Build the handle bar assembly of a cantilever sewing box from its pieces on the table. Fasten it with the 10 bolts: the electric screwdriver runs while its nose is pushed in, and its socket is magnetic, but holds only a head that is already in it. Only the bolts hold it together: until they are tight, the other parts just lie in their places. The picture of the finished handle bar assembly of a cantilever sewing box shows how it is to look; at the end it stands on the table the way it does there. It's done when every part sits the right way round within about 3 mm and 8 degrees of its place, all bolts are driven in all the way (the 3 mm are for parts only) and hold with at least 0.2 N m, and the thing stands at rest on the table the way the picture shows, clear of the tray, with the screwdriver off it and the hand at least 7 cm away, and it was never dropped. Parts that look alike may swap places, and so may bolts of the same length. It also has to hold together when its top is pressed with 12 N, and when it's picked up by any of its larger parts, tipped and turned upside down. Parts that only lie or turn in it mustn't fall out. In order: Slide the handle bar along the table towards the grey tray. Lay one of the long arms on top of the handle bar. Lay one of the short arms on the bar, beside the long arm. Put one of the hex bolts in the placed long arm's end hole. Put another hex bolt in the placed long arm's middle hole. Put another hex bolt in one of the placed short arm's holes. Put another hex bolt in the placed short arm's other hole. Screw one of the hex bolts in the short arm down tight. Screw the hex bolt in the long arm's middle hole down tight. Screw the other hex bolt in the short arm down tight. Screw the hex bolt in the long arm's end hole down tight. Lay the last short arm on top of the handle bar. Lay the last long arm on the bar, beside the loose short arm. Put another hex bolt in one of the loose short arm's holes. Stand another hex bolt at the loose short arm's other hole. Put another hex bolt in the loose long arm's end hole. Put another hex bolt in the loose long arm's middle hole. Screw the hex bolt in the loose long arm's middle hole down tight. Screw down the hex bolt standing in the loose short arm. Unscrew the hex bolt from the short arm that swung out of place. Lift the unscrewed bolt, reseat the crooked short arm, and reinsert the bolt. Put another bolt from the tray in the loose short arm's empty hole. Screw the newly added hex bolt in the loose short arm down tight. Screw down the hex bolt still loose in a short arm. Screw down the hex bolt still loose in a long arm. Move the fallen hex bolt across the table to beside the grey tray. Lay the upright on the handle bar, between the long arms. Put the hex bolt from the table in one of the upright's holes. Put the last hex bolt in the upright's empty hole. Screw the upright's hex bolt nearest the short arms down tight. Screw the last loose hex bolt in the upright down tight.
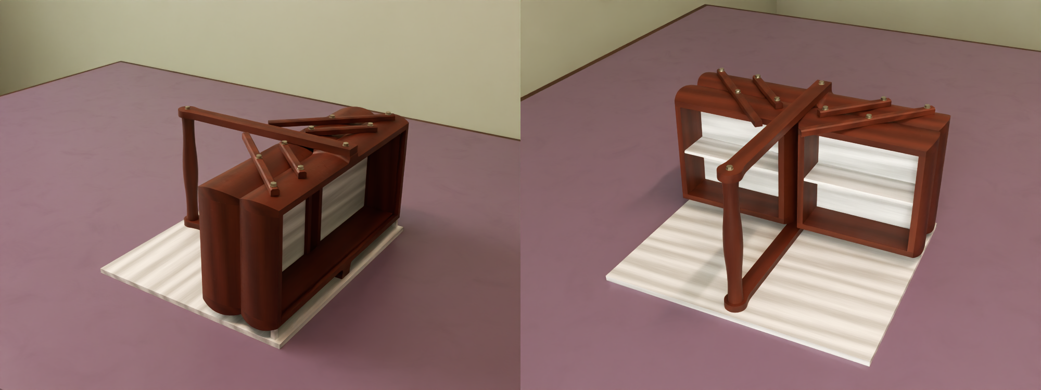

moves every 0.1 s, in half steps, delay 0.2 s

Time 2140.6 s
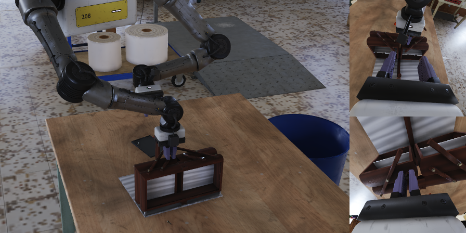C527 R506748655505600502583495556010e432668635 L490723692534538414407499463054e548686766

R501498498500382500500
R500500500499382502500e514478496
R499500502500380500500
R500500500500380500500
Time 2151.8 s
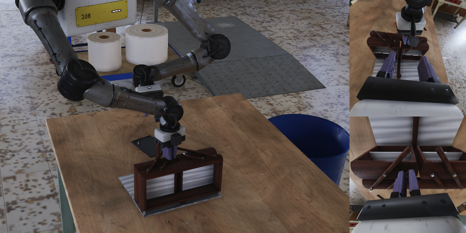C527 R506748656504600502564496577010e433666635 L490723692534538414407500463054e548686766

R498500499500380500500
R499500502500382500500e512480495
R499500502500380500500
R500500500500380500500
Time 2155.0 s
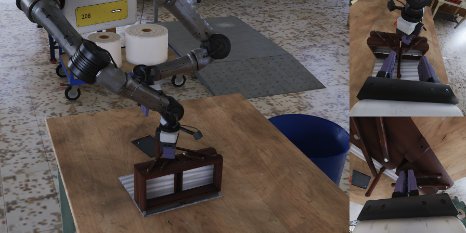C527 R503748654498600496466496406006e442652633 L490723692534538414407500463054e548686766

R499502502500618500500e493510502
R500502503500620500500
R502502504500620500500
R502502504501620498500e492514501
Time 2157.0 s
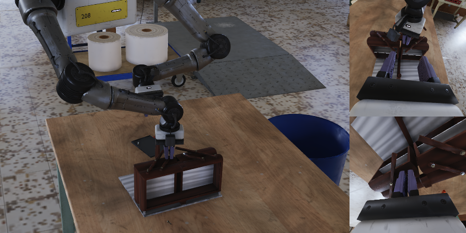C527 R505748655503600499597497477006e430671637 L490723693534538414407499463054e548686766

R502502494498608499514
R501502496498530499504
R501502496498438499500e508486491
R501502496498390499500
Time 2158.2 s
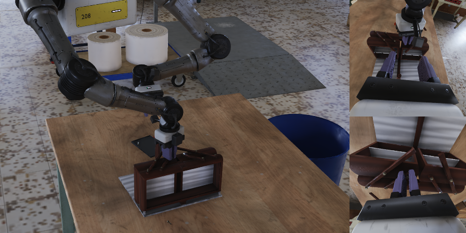C527 R506748656503600503553496585010e434664634 L490723692534538414407500463054e548686766

R500500500500380500500
R500500500500382500500
R499500502499382502500e514482499
R502500501500380500500
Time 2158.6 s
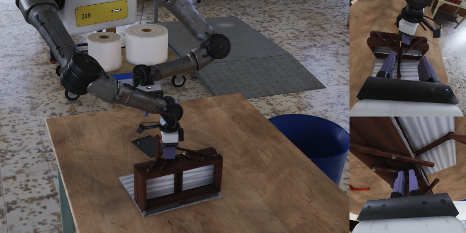C527 R504748657500600504467496594010e436660634 L490723692534538414407500463054e548685766

R501498498500380500500
R498500499500380500500e513482498
R500500500500380500500
R502500501500382500500
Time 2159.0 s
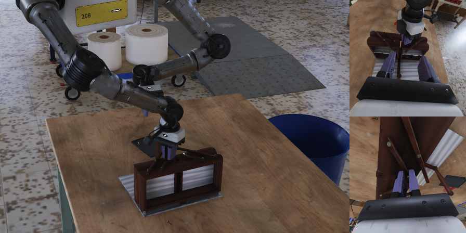C527 R503748657497600502403496522010e439656633 L490723692534538414407499463054e548686766

R500500500500382500500e511486502
R501500498500382500500
R501500498500380500500
R500502500500380500500e510488501
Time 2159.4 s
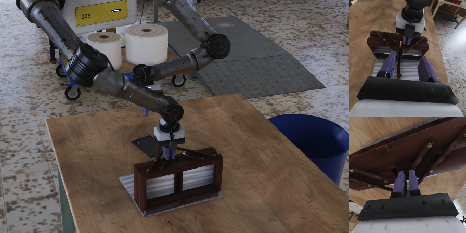C527 R502748655496600499422496438010e441653634 L490723692534538414407500463054e548685766

R500500500500380500490
R500498500500380500500
R499500502500386500500e507490501
R500502500500426500500
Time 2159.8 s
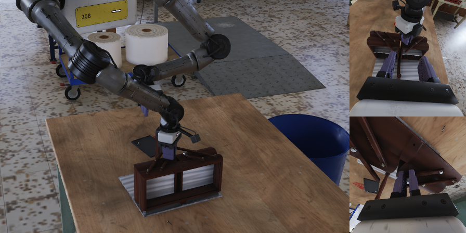C527 R503748654499600496489496401007e443651634 L490723692534538414407500463054e548686766

R500502500500472500500
hold
hold
hold
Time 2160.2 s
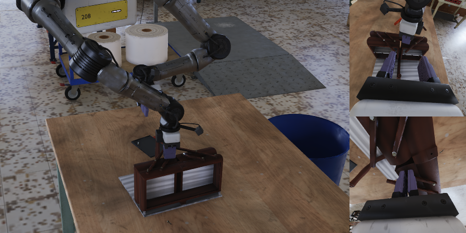C527 R504748654500600496522496403006e444650634 L490723692534538414407499463054e548686766

hold
hold
hold
hold
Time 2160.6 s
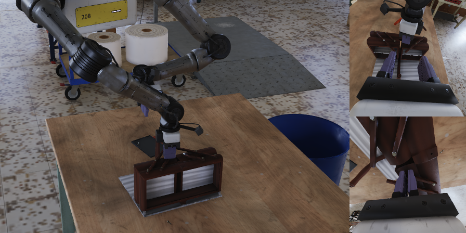C527 R504748654500600496522496403006e443650634 L490723692534538414407500463054e548686766

hold
hold
R498502499500520500500
R498502499500566500500
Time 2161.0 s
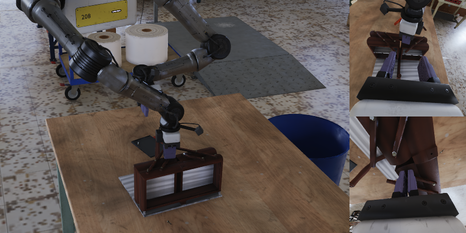C527 R504748654500600496521496402006e443650634 L490723692534538414407500463054e548686766

R500502500500604500500e494508500
R500500500500618500500
R500500500500620500500
R500500503500620500500e493510499
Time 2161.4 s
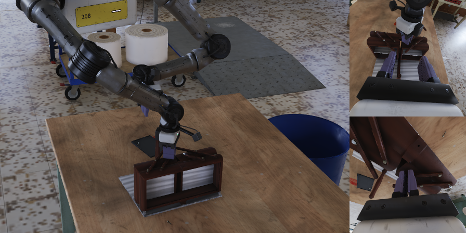C527 R503748654498600497458496409006e442652634 L490723692534538414407499463054e548686766

R500500503500620500500
R502500504500618500500e494510500
R502500504501618498500
R505500504501620498500e492512501
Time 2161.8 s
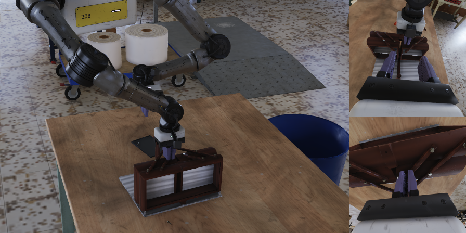C527 R502748656495600500401495487006e440654633 L490723692534538414407499463054e548686766

R505500504501620498500
R506500505501618498500
R506500505500620497500e489516501
R507500504500620497500
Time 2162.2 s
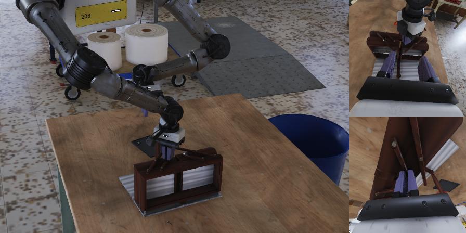C527 R503748657496600503421495561006e438657633 L490723692534538414407499463054e548686766

R509500502501618496500
R509500502501618496500e489516504
R507500501500620497500
R508500499500620497500
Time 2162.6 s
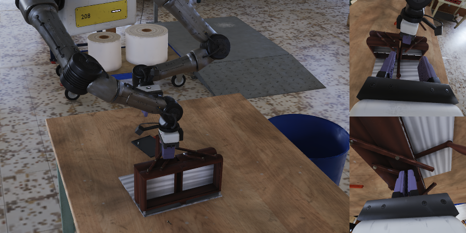C527 R504748657500600504498496600006e436661634 L490723692534538414407499463054e548686766

R507500498500620497500e489522504
R507500498500618497500
R508500497498618499500
R507500495498620499500e489522509
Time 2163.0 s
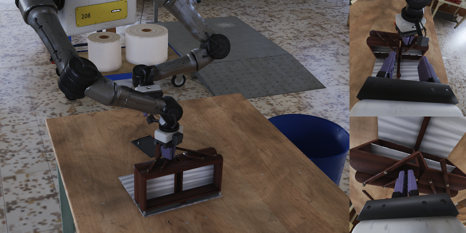C527 R505748656503600502584496555006e433666635 L490723692534538414407499463054e548686766

R507500495497620497500
R505500494497620497500
R502500494498620499500e486524509
R502500494498620499500
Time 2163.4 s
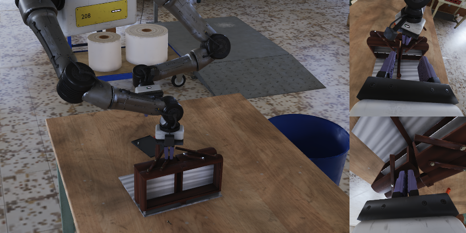C527 R505748655503600499598496479006e430671637 L490723693534538414407499463054e548686766

R501500496498582499514
R501500496498490499504e500494497
R500500497498414499500
R500502494498384499500
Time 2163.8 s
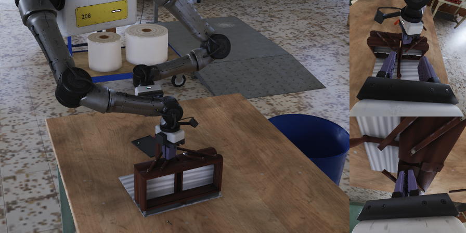C527 R505748654503600497578496437006e429674638 L490723693534538414407500463054e548686766

R501502496500378500500e515472486
R500500500499378502500
R502498501500380500500
R500498500500380500500e514474491
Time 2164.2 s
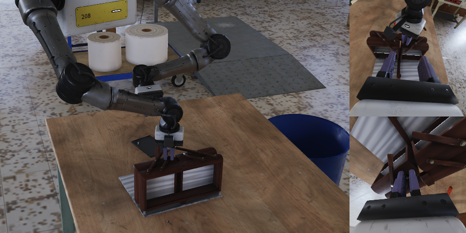C527 R506748655505600500595496531010e431668636 L490723692534538414407500463054e548686766

R498500499500380500500
R501500498500382500500
R500500500500382500500e514478496
R500498500500380500500
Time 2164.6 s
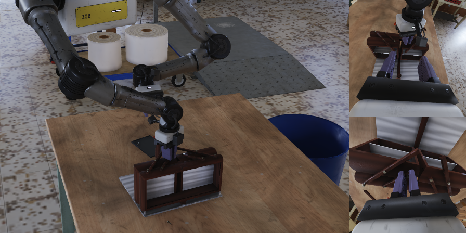C527 R506748656503600504535496593010e434664634 L490723692534538414407500463054e548686766

R500498500500380500500
R499500502500382500500e515480498
R499502502500382500500
R501500498500380500500
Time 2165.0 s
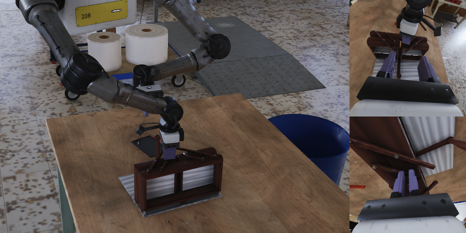C527 R504748657499600504449496586010e437659633 L490723692534538414407500463054e548686766

R500500500499380502500e513484501
R502498501500380500500
R502498501500380500500
R500500500500382500500e513484501
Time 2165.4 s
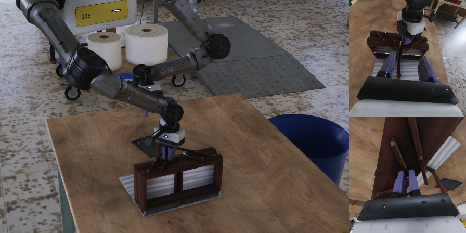C527 R503748657496600502401496513010e439656633 L490723692534538414407500463054e548686766

R500500500500382500500
R501498498500380500500
R500500500500380500500e509488502
R500500500500380500500
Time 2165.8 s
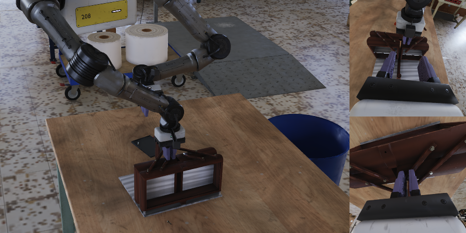C527 R502748655496600498421496439010e441653633 L490723692534538414407500463054e548686766

R500500500500382500490
R499500502500382500500e507488501
R499500502500400500500
R500500500500444500500
